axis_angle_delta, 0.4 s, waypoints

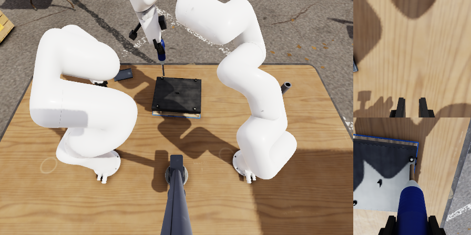R 520 72 285, 1 -25 -97, 100 4 0, 36. L 420 364 152, 1 0 -100, -100 -10 -1, 15. Head 0 63. Camera -97 0 788, 45 0 -89, 0 -100 0

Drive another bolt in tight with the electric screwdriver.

right position: 0.0 0.2 0.1; rotation: 0.66 -0.71 0.23 0.1; gripper: 0.0
left position: 0.0 0.0 0.0
head: -0.1 0.0
